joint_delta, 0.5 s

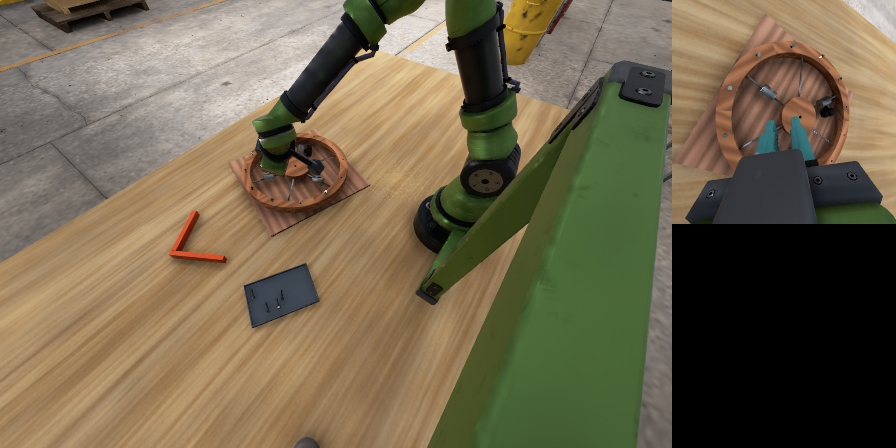R joints -8 28 34 111 -81 62 40, 420 160 105, 46 -30 -83, 30 -83 47, 21. Camera 23 444 534, 34 -44 -83, -79 -61 0

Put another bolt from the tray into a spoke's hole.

R434510519494493560322503
